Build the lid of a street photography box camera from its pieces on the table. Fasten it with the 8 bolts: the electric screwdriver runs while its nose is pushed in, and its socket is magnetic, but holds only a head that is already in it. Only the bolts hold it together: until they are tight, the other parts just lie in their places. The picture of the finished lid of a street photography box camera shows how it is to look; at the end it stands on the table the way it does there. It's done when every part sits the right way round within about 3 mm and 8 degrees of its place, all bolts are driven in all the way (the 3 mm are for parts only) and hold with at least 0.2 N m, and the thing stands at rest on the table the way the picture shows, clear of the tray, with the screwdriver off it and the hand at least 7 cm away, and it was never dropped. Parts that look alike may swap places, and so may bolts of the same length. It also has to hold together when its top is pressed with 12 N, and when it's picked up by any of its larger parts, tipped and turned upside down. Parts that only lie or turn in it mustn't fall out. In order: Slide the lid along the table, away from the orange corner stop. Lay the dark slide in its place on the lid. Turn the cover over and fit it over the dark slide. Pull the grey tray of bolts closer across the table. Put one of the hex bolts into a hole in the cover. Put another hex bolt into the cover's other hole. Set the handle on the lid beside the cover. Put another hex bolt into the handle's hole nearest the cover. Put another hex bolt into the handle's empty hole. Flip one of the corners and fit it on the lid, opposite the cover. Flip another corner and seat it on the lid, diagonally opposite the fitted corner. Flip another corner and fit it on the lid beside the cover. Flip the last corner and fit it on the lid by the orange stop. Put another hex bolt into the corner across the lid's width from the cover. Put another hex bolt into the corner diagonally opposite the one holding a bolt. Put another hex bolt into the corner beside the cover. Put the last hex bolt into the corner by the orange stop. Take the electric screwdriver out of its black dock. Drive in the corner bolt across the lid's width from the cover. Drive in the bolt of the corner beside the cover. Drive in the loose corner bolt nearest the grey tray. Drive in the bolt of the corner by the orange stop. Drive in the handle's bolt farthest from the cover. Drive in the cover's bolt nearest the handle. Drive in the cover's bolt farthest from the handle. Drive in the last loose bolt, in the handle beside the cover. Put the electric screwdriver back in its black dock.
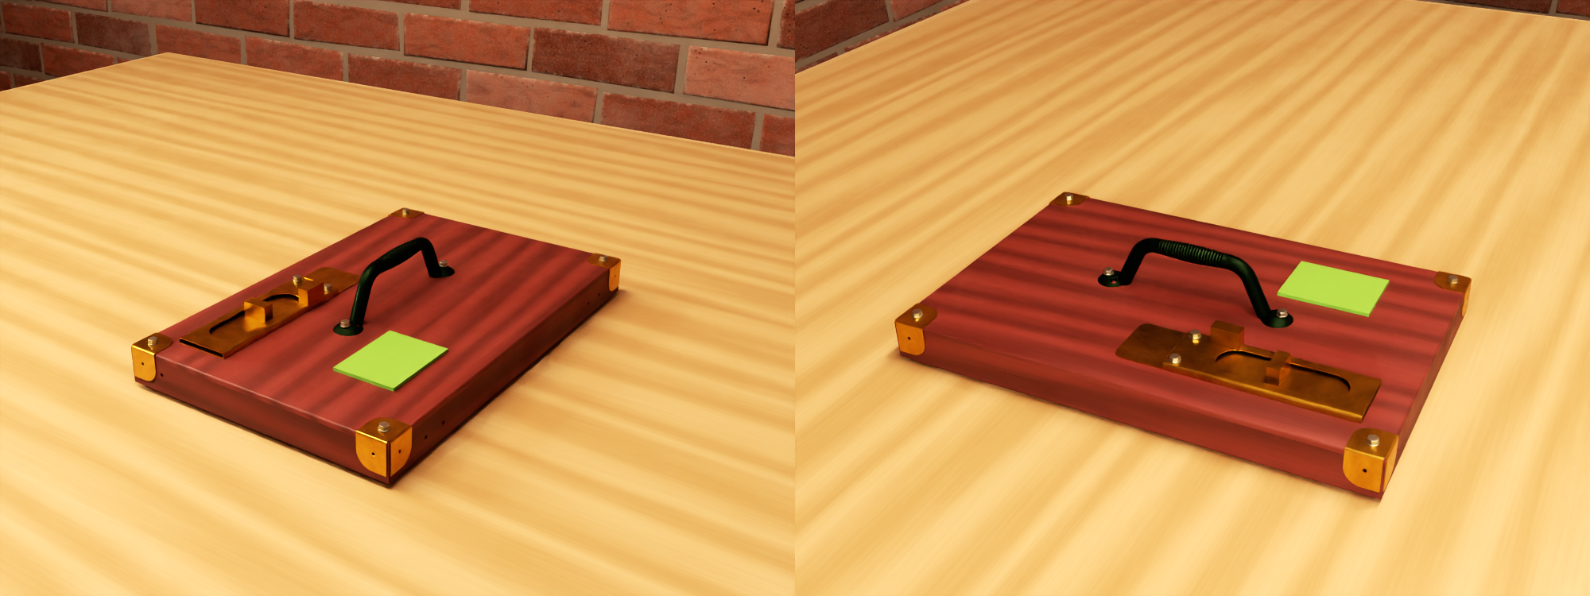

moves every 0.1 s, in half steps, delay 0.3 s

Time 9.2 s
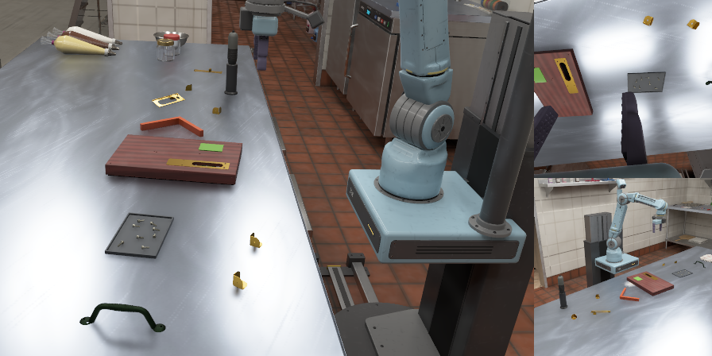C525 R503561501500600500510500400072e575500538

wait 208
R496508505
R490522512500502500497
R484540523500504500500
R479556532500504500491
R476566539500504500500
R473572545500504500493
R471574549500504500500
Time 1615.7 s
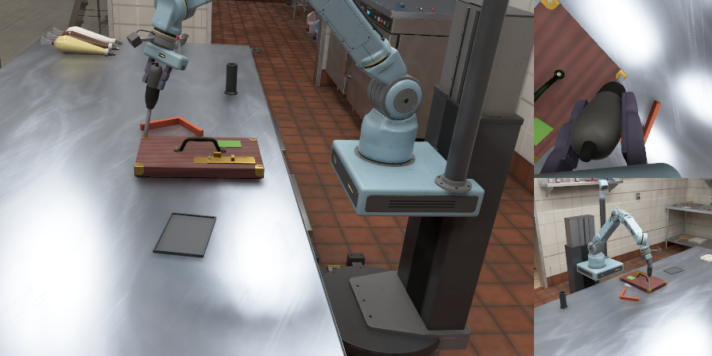C525 R434598588466593485412474539033e527522587

R514510489506500508500
R512508492506500505500
R507504495503500503500
R504498498502500501500
R503490500
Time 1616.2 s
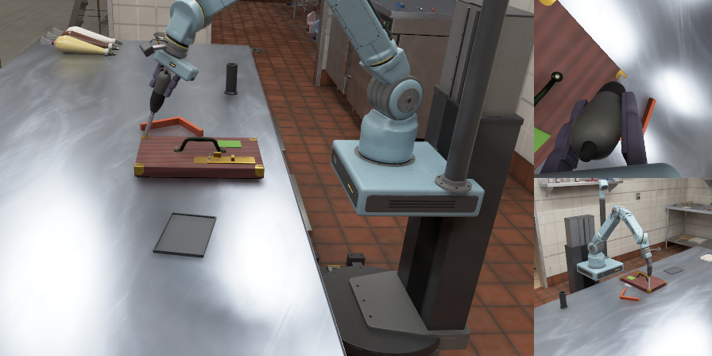C525 R439599584454589495416459535033e535517581

R503478500
R503468500
R505454497498500496500
R508438494493502489500
R514434489485502483500
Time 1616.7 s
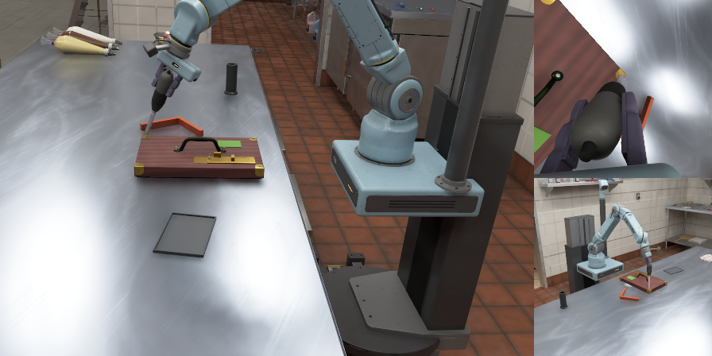C525 R440597584453588497417457534033e537516580

R523446485481502476500
R525468485477500474500
R528492481476500473500
R524520483476500473500
R515546484478498477500
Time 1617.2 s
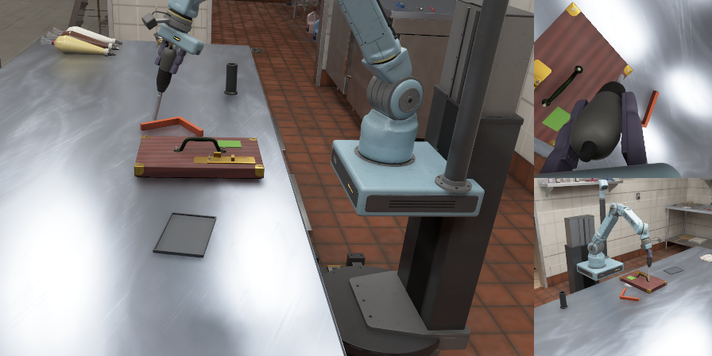C525 R443583581464593488412471539033e540513582

R508554491484498485500
R505544497
R504528498
hold
R500500500
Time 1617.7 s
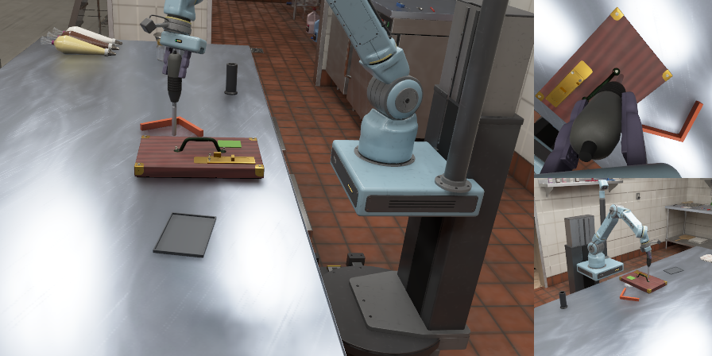C525 R448589577485594470409498541033e534517586

hold
hold
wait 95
R503498497500500497500
R504498488
R504500488
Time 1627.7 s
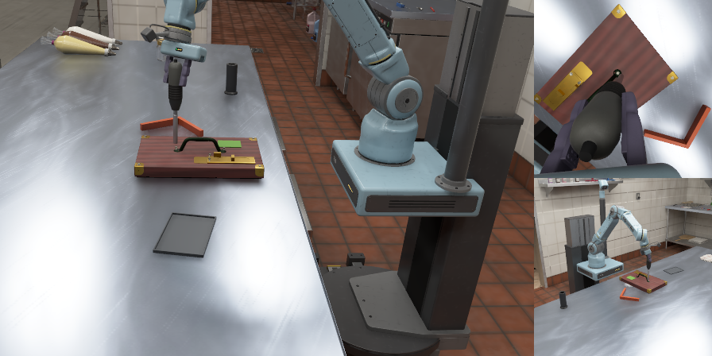C525 R449593577485594469409499541033e533518586

R503502493
R501502498
hold
hold
R502498501
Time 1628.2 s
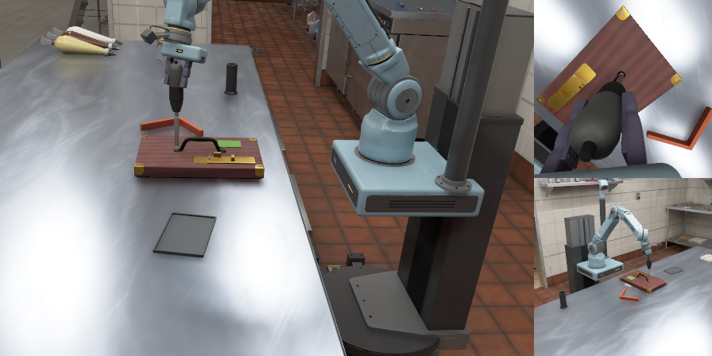C525 R449594575486594469409500541033e533518585

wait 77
R500500500
R498506499
R500510497
R498512499
R501512498498500499500
hold
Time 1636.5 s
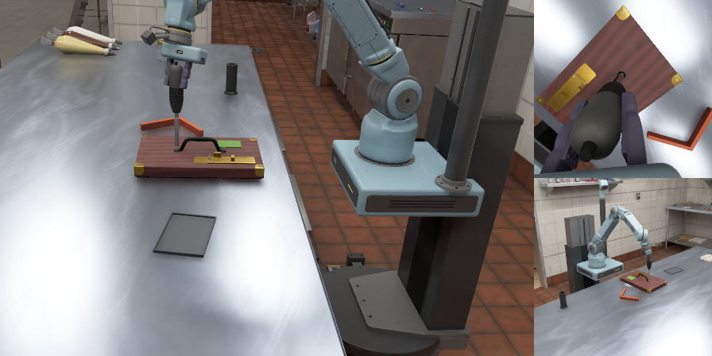C525 R449594575486594469409500541033e533518585

R501508498
R501508498
R501510498
hold
hold
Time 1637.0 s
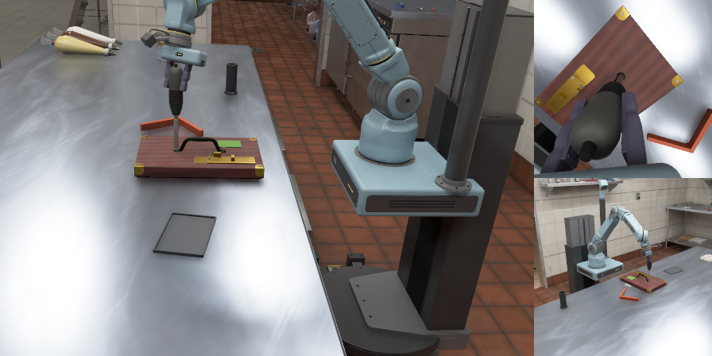C525 R449596575486594469409500541033e532518585

R501510498
hold
hold
R500510497
hold
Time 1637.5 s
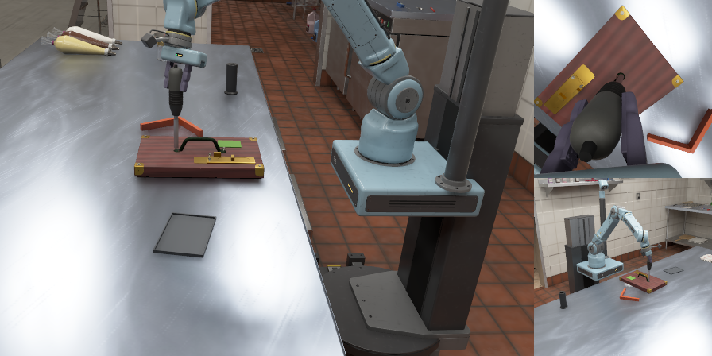C525 R449596575485594469409500541033e532518585

R501510498
R501510498
hold
R500510497
hold
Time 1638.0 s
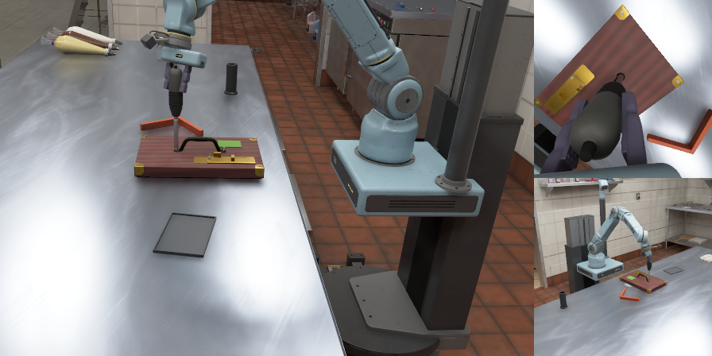C525 R449596575486594469409500541033e532518585

R501512498
hold
R501510498
hold
hold
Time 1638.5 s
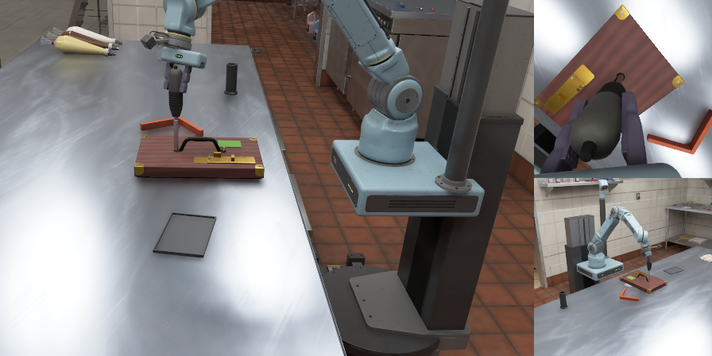C525 R449597575486594469409500541033e532518585

R500510497
R500512497
hold
R501510498
hold
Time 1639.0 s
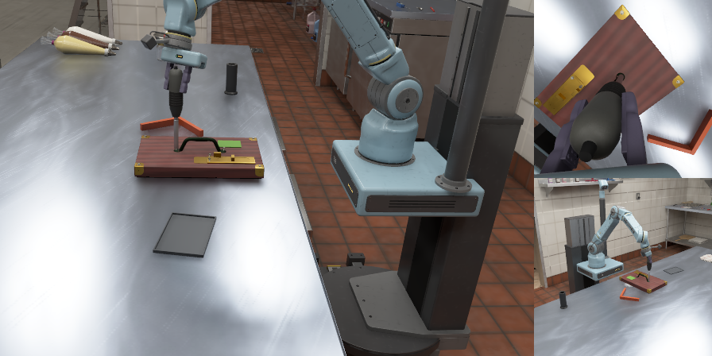C525 R449597575486594469409500541033e532518585

hold
hold
R500512497
hold
R501510498
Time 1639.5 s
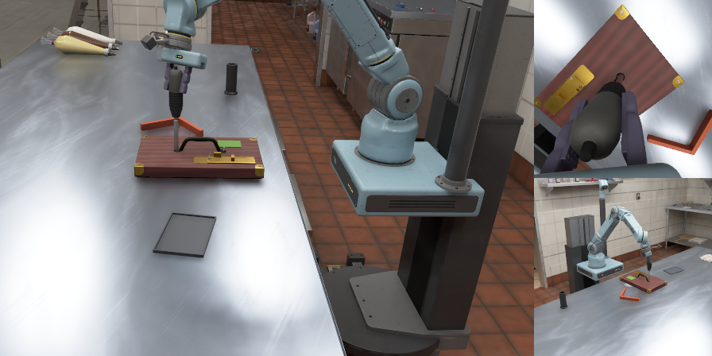C525 R449597575486594468409500541033e532518585

hold
hold
R500510497
hold
R501512498
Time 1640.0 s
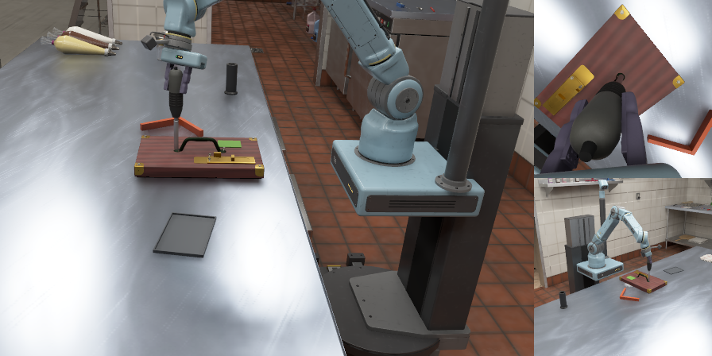C525 R449597575486594468409500541033e532518585

hold
hold
R500510497
hold
hold
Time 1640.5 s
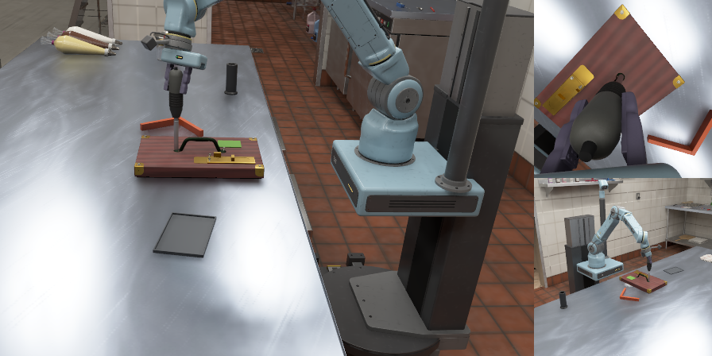C525 R449597575486594468409500541033e532518585

hold
R501512498
hold
hold
hold
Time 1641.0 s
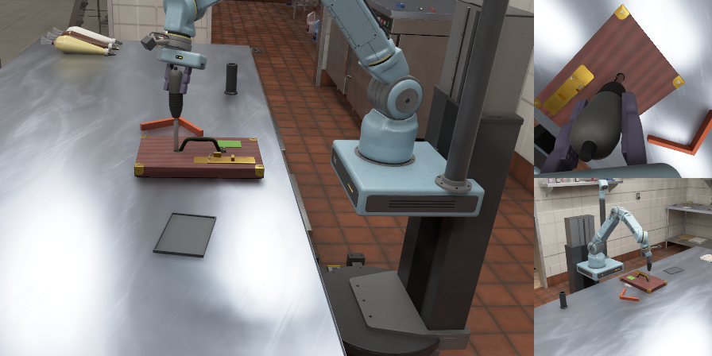C525 R449597575486594468409500541033e532519585

hold
hold
hold
hold
hold
